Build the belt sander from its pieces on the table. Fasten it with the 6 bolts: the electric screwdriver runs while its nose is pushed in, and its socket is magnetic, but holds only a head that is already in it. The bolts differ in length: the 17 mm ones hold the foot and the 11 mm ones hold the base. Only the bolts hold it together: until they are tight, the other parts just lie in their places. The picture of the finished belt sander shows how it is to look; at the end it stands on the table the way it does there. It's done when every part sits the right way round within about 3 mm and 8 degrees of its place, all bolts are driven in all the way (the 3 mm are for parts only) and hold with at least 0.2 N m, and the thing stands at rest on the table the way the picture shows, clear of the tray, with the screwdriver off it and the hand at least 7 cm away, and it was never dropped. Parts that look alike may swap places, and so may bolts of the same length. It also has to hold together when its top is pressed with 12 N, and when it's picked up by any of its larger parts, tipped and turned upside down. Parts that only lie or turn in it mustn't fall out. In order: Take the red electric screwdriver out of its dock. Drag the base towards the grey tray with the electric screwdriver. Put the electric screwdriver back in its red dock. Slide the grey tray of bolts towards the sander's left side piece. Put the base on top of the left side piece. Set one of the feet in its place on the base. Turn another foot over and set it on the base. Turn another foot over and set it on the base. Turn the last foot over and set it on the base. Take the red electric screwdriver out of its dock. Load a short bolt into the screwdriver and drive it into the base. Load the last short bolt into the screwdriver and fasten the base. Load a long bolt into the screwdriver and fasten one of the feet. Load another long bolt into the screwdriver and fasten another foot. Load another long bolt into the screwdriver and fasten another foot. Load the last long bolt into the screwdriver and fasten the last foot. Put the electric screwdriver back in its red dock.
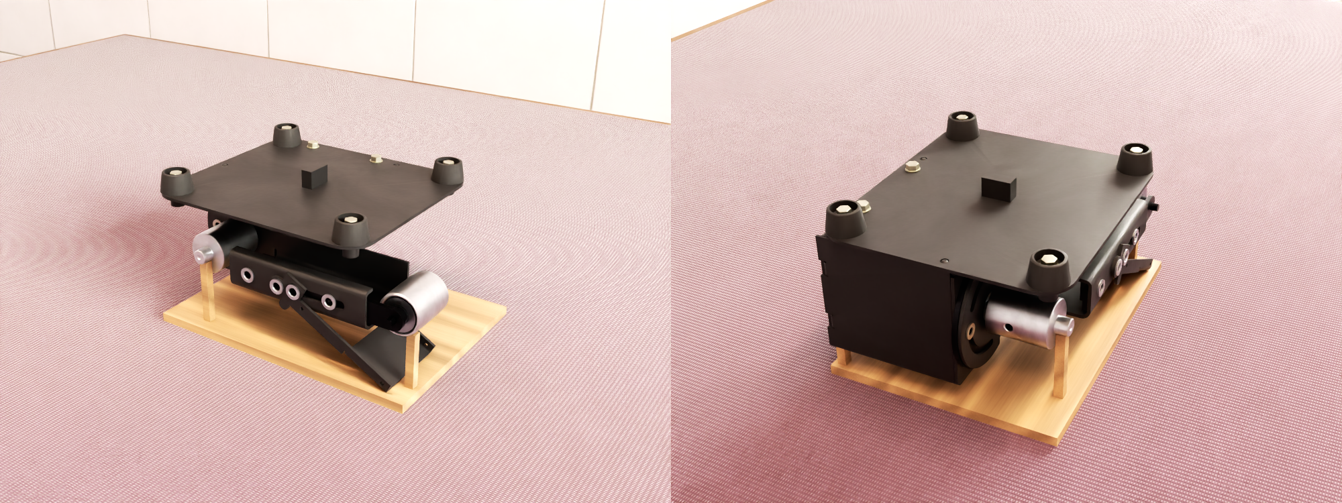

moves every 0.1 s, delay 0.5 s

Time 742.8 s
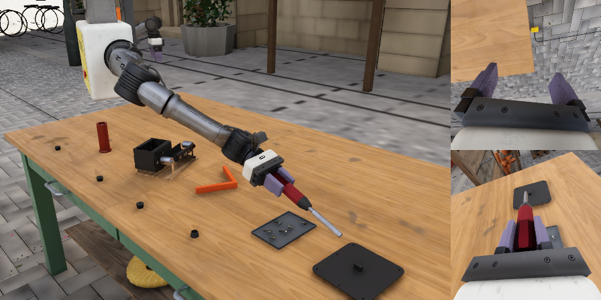C522 R537617466563532430424506435030e442561526 L406593800500600501461499592094e333582808

hold
hold
R502499500
R502499500499500499500
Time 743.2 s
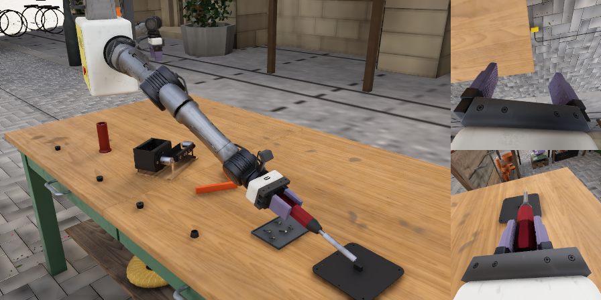C522 R538621451564527428426500433030e457568533 L407593800500600501461499592094e332581807

hold
hold
hold
hold
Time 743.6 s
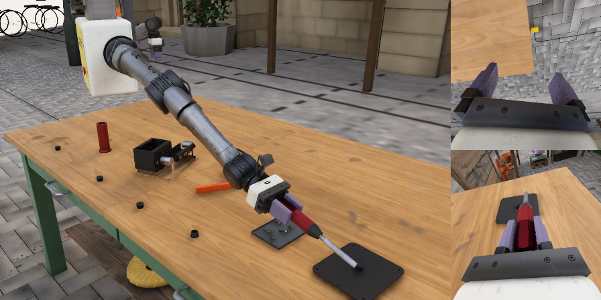C522 R538622450564527428425500434030e458569534 L407593799500600501461499592094e332581807

hold
hold
hold
hold
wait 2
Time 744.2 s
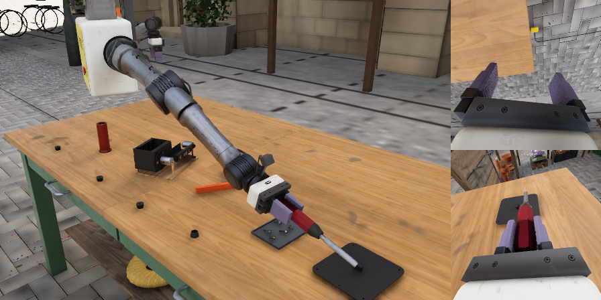C522 R539622451564527428425500434030e458569534 L407593800500600501461499592094e332581807

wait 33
R500500500
R501502501499499500500
R503506502
R504510504500498500500
R504513506500498500500
R504512505500498500500
R503509503
R502506501
R502503500
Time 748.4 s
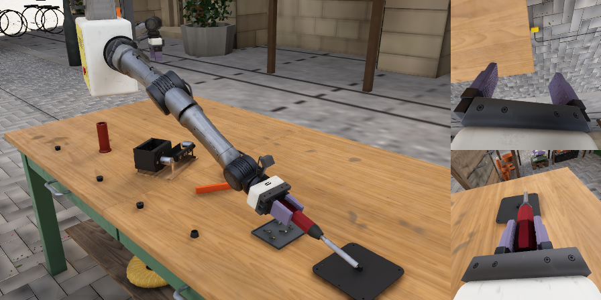C522 R539624451565526429426500433030e459571535 L406593799500600501461499592094e332581807

R501502500
R501501500
hold
hold
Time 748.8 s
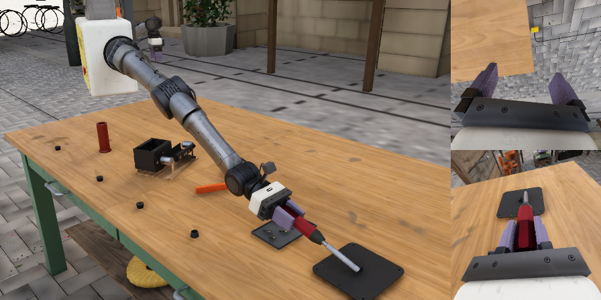C522 R540628453566527430428500431030e461575537 L407593800500600501461499592094e332581807

R500499499
hold
hold
hold
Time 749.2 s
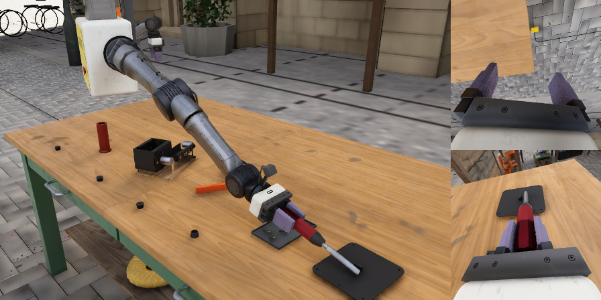C522 R541630453566527430428500431030e462576538 L406593800500600501461499592094e332581807

hold
hold
hold
hold
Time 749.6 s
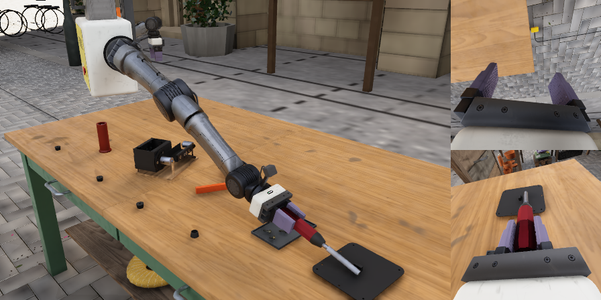C522 R541630453566527430428500431030e462576538 L407593800500600501461499592094e332581807

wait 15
R501499500499499499500
R501500500
R502501501500499500500
R504501503500499500500
R507499506500498499500
R510499509
R513498512500498500500
R516499516500497500500
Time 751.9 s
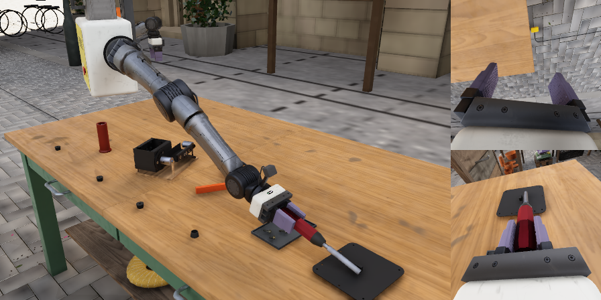C522 R541630453567527431428500430030e462577538 L407593800500600501461499592094e332581807

R518499518500496499500
R517500518500496499500
R517500518500494499500
R517500517501494499500
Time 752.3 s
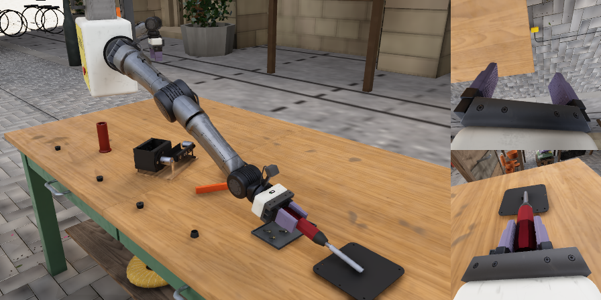C522 R543630455567527431428500430030e463577539 L406593799500600501461499592094e332581807

R515499515501495499500
R512499511501496500500
R508499509
R505499506
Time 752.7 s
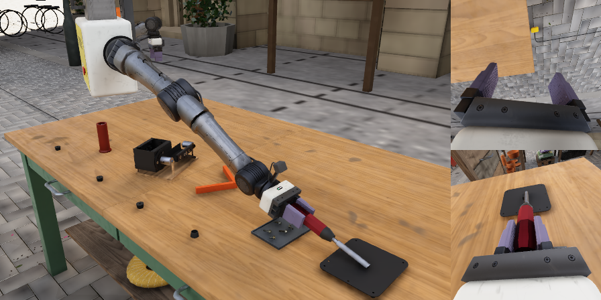C522 R549630461568527431429499430031e465577540 L406593799500600501461499592094e332581807

hold
hold
R502500503500497499500
hold
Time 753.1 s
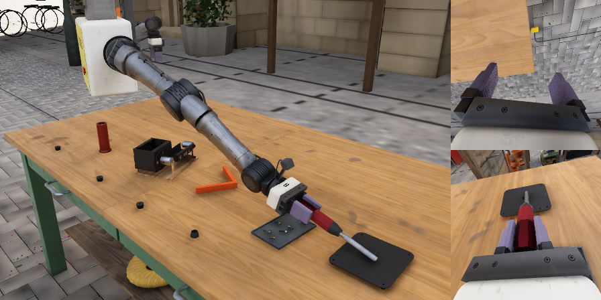C522 R554630465570527434432499427031e467577542 L406593799500600501461499592094e332581807

hold
hold
hold
hold
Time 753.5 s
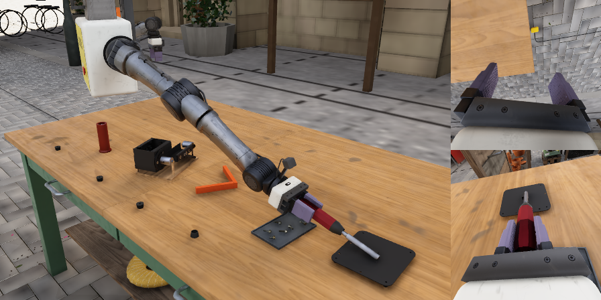C522 R554630466571527435432499427030e467577542 L406593799500600501461499592094e332581807

hold
R501499502
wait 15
R500499502
hold
R500498502
R501498503
R505499506500497499500
R510499511500495499500
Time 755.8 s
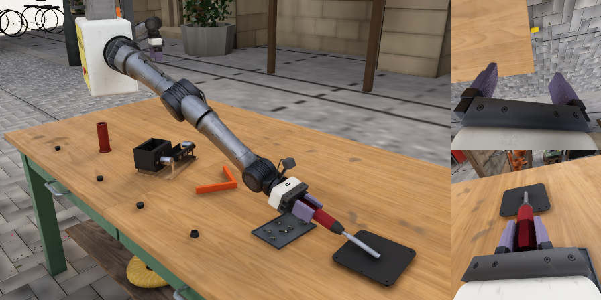C522 R554630466571527435433499426030e467577541 L406593799500600501461499592094e332581807

R514499515500493499500
R516500518501492499500
R516500519501491499500
R514499518500492500500
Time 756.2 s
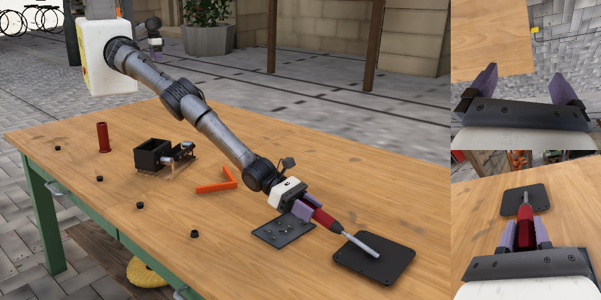C522 R554630466571527435433499426030e467577541 L406593799500600501461499592094e332581807

R510499516500492500500
R506499511
R504499506501496499500
hold
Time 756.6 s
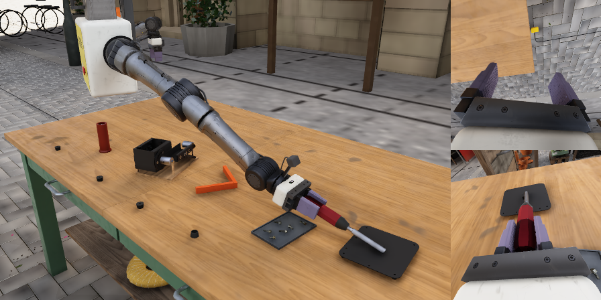C522 R559630471576527440438500422031e468578543 L406593799500600501461499592094e332581807

R501499504
hold
hold
hold
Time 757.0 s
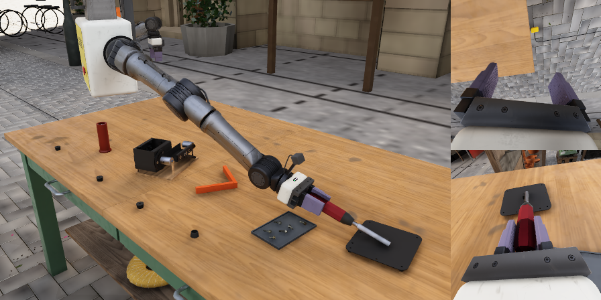C522 R562630475579527444442499418031e469578543 L406593799500600501461499592094e332581807

hold
hold
hold
hold
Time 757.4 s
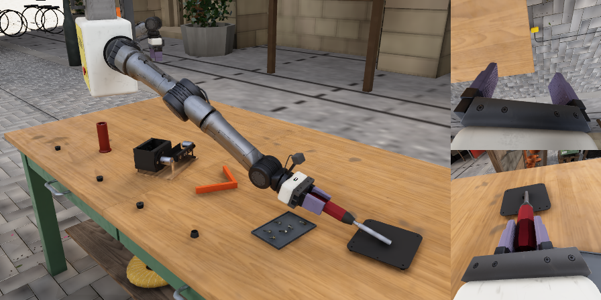C522 R562630475579527445443500418031e469578543 L406593799500600501461499592094e332581807

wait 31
R500498501
R499498500
R499498500501497500500
R501499502500497499500
R505500507500495499500
R508500512500493499500
R511500516500491500500
R512499520501489499500
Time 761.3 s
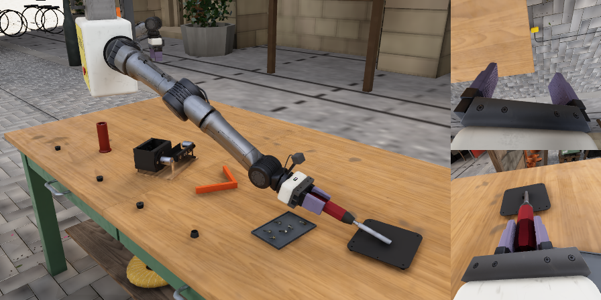C522 R562630475579527446444500417030e468577542 L406593799500600501461499592094e332581807

R511499518501491499500
R509498514501492500500
R507498512500493500500
R504499510
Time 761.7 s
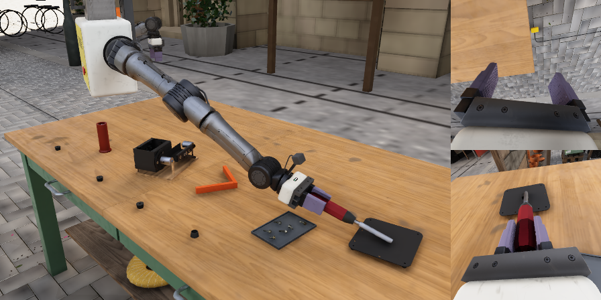C522 R564630476582527450448500415031e469578543 L406593799500600501461499592094e332581807

hold
hold
hold
hold
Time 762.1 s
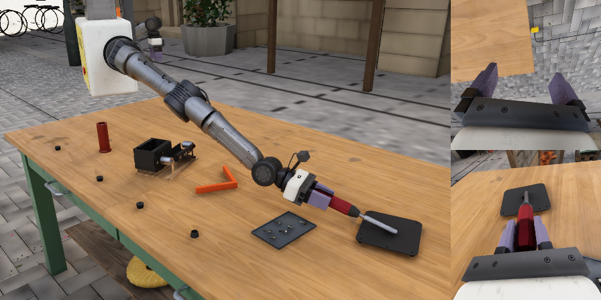C522 R568630482587527458456500410031e470579544 L406593799500600501461499592094e332581807

hold
hold
hold
hold
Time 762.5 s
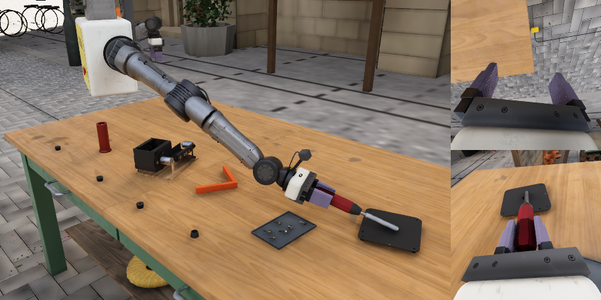C522 R568630483588527460458500409031e469578544 L406593799500600501461499592094e332581807

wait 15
R499499501
R499499501500497499500
R499499503500496499500
R501499507500495500500
R505499513500492500500
R508499518500490499500
R509500521501489499500
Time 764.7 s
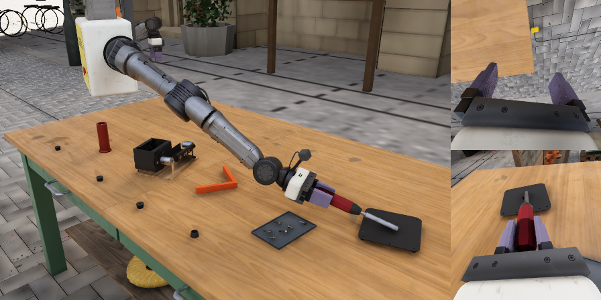C522 R568630483588527460459500409031e469578544 L406593799500600501461499592094e332581807

R508500522501488499500
R505499514500491500500
R504499509500494500500
hold
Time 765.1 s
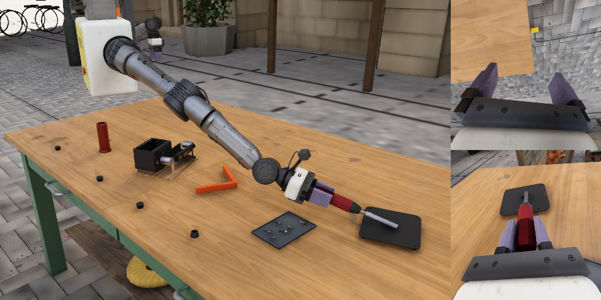C522 R569630485590527466464499407030e469578544 L406593799500600501461499592094e332581807

hold
hold
hold
hold
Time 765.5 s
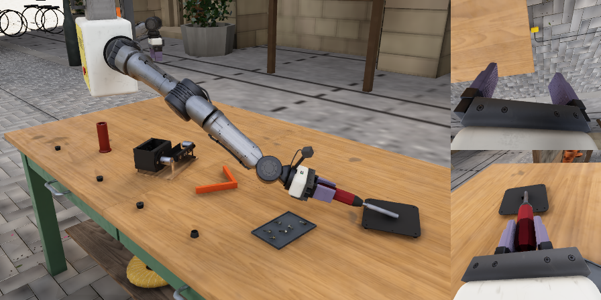C522 R572630491593527476475500403030e470578544 L406593799500600501461499592094e332581807

hold
hold
hold
hold
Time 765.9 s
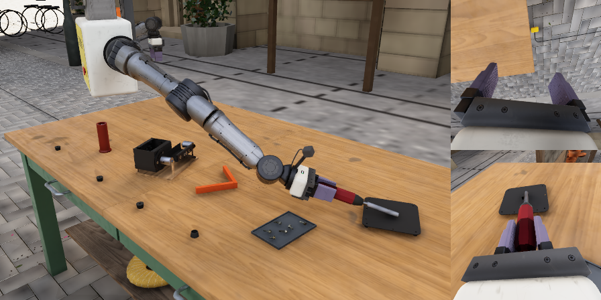C522 R572630492594527477477500403030e470578544 L406593799500600501461499592094e332581807

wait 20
R499499503
R499499505
R501499508500496499500
R502499512500493499500
R504499516501490499500
R505499517501490499500
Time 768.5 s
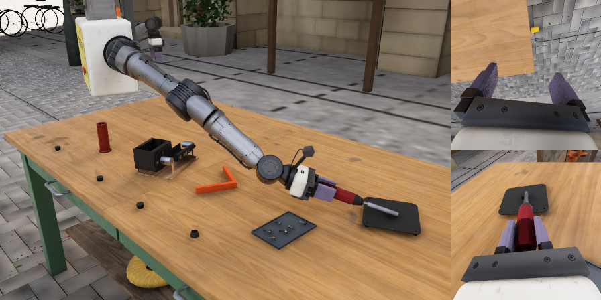C522 R572630492594527478477500403030e470578544 L407593799500600501461499592094e332581807

R505500519500489499500
R504500519501489499500
R502500516501490499500
R501499508
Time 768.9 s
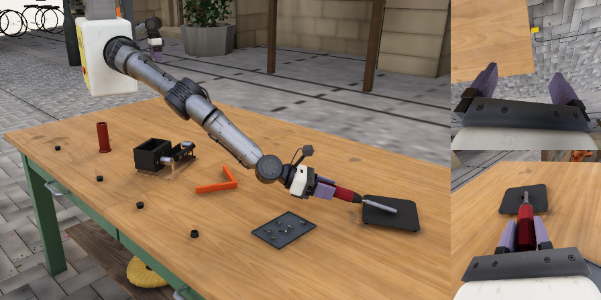C522 R572630495595527483483500401030e470577544 L406593799500600501461499592094e332581807

R501499504500497500500
hold
hold
hold
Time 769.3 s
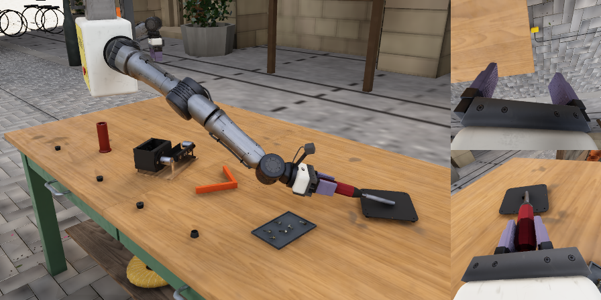C522 R574630501596526494493500400030e471577545 L406593799500600501461499592094e332581807

hold
hold
hold
hold
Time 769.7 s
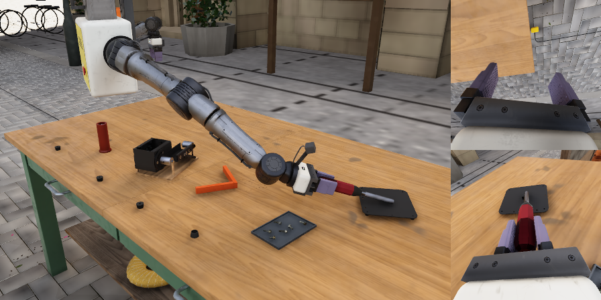C522 R574630502596527496496500400031e471577545 L407593799500600501461499592094e332581807

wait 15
R499500500
R499499500501498500500
R499499501500496500500
R499499505500494500500
R500499511501491500500
R501499518501489500500
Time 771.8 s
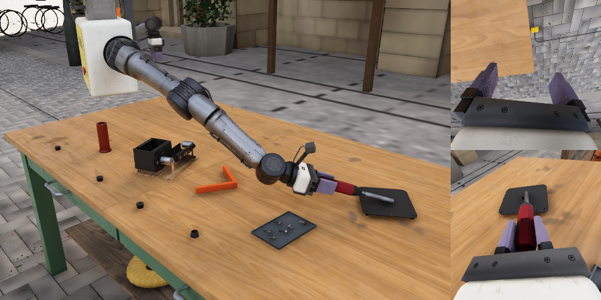C522 R574630502596526496495500400031e471577545 L407593799500600501461499592094e332581807

R501499522501487500500
R501500521501488499500
R500500517501490499500
R500499512500492499500
